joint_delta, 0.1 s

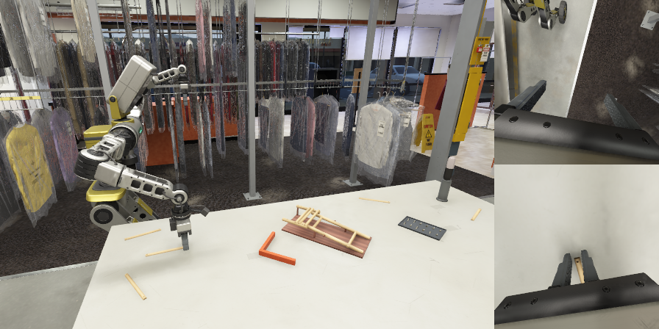R joints 68 100 -94 99 90 -64 -5, 278 -544 12, 1 0 -100, 7 -100 0, 19. L joints -7 128 23 79 127 -108 6, 361 439 416, 0 0 -100, -1 100 0, 110. Torso joints 343. Base. Camera 294 -1431 630, 23 91 -34, 97 -25 -2

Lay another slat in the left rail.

R500500500502499500502497 B500500500
